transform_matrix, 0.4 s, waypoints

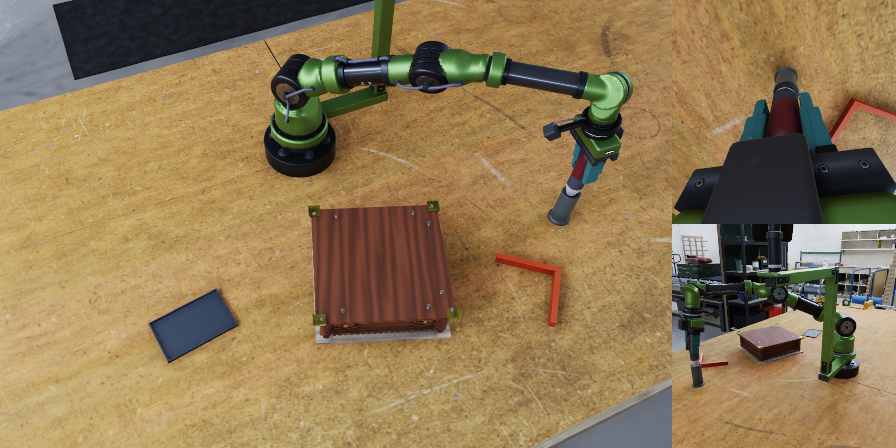R 416 456 161, 3 14 -99, 98 -17 0, 35. Camera 943 -341 1097, -53 24 -81, 41 91 1
matrix: 0.171 0.985 0.029 0.416 0.974 -0.173 0.143 0.456 0.146 0.004 -0.989 0.161; gripper: 0.035

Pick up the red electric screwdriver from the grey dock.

matrix: 0.169 0.985 0.046 0.415 0.973 -0.174 0.155 0.452 0.160 0.019 -0.987 0.190; gripper: 0.025
